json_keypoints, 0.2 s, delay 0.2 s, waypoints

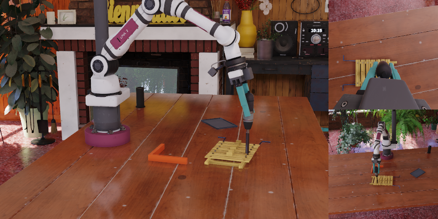R 527 -146 168, 29 -8 -95, -27 -96 0, 33. Camera 556 -1611 514, -20 95 -23, 98 20 -1
{"arm": {"points": [491.6, -136.8, 282.0, 533.7, -121.0, 167.6, 519.6, -171.7, 167.6]}}

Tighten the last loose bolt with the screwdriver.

{"arm": {"points": [489.3, -137.9, 278.7, 526.0, -138.0, 164.0, 520.5, -158.1, 164.2]}}
